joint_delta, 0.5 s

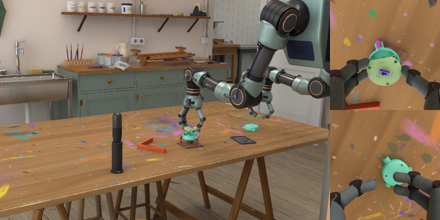R joints 20 3 80 7 -93 -34, 552 -238 70, 11 7 -99, 82 56 13, 26, tips 0 -22 130, 12 21 131, -12 21 130. L joints 20 -2 83 -2 -102 18, 529 227 84, 1 0 -100, -95 -30 -1, 55, tips 0 36 145, 12 -35 147, -12 -37 147. Torso joints 781. Base. Camera -902 1394 553, 80 -57 -21, -57 -82 3

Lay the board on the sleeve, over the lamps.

R500500500500500500501t500500500i500500500m500500500 L500498493499507501485t500491499i500506499m500509499
